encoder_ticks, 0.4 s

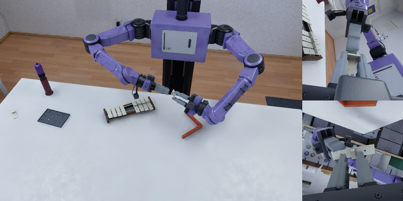R joints 86 58 89 112 136 46 69, 470 -31 180, 0 94 -34, -87 -17 -47, 18. L joints 93 34 64 75 47 -94 -31, 498 23 179, -43 -90 7, -50 30 81, 20. Torso joints 630. Base. Camera 1371 49 1040, -69 -12 -72, -16 99 -1
3023,2711,3066,3319,3597,2568,2830,18,3111,2431,2778,2904,2581,974,1699,20,630,0,0,2048

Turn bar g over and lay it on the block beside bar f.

3023,2709,3066,3318,3597,2566,2831,18,3107,2430,2782,2907,2583,982,1687,13,630,0,0,2048
